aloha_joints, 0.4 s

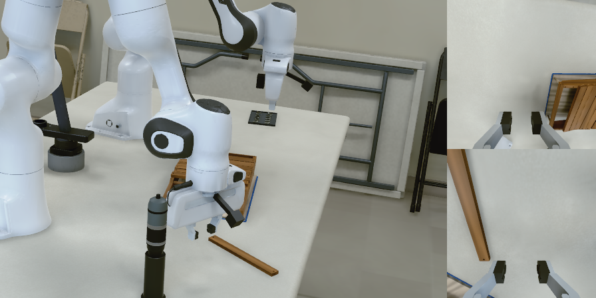R joints -5 15 4 148 -3 17 34, 497 -362 67, -1 0 -100, -54 -84 0, 40. L joints 16 0 -5 143 0 38 -162, 519 268 188, 0 0 -100, 12 -99 0, 25. Camera 830 -1692 751, -21 92 -34, 97 25 8
[0.279, -0.001, -0.080, 2.488, 0.001, 0.663, -2.829, 0.31, -0.083, 0.259, 0.069, 2.590, -0.047, 0.300, 0.598, 0.49]

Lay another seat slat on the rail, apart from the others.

[0.279, -0.001, -0.080, 2.487, 0.003, 0.664, -2.830, 0.31, -0.042, 0.284, 0.071, 2.573, -0.054, 0.292, 0.648, 0.44]
